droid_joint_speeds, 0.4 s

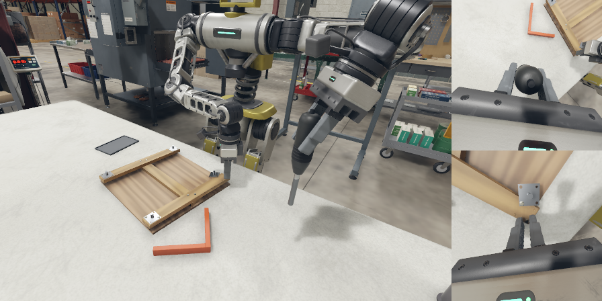R joints 46 -19 -78 63 41 -92 130, 325 172 45, -1 0 -100, -80 -60 1, 11. L joints 101 76 -95 82 111 -80 -50, 475 427 304, 24 -35 -91, -82 -57 1, 36. Torso joints 453. Base. Camera 857 522 481, -73 -49 -48, -58 82 4

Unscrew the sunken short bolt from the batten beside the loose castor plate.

[-0.01, 0.00, 0.02, 0.00, -0.02, -0.01, 0.10, 1.00, 0.00, 0.00, 0.00, 0.00, 0.00, 0.00, 0.00, 0.77, 0.000, 0.000, 0.000, 0.000]
